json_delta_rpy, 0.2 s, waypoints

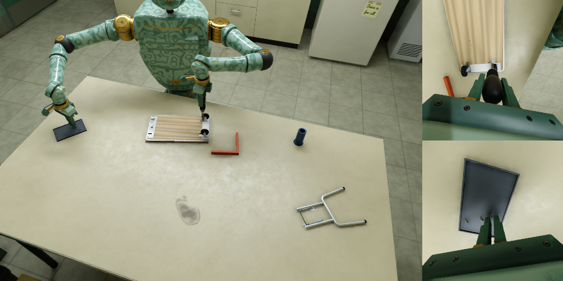R 472 -505 783, -1 0 -100, -48 -87 0, 7. L 426 167 916, -1 -1 -100, -96 26 0, 34. Base. Camera 1477 246 1854, -65 -2 -76, -4 100 1

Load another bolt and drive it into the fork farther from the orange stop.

{"right": {"position": {"x": -0.7, "y": 1.1, "z": -5.5}, "rotation": {"roll": 0.0, "pitch": 0.0, "yaw": 0.5}, "grip": 0.08}, "left": {"position": {"x": 0.4, "y": 0.2, "z": 0.8}, "rotation": {"roll": 0.0, "pitch": -0.2, "yaw": 0.0}, "grip": 0.22}}
